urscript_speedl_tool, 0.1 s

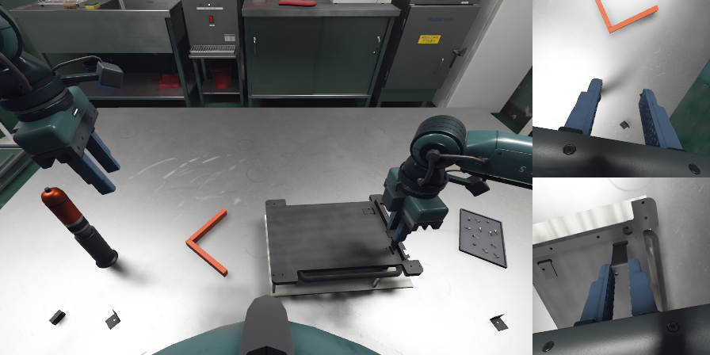R 259 426 291, 5 100 -5, 6 -5 -100, 16. L -249 275 291, 17 99 5, 26 0 -97, 40. Base. Head 0 44. Camera 1324, 0 69 72, 100 0 0

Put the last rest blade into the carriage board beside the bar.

speedl(in_tool([-0.002, 0.009, 0.021, 0.00, 0.00, 0.00]), a=5) # right
rq_move(254) # right
speedl(in_tool([0.000, 0.000, 0.000, 0.00, 0.00, 0.00]), a=5) # left
rq_move(162) # left
set_base([0.000, 0.000, 0.00])
set_head([0.00, 0.00])
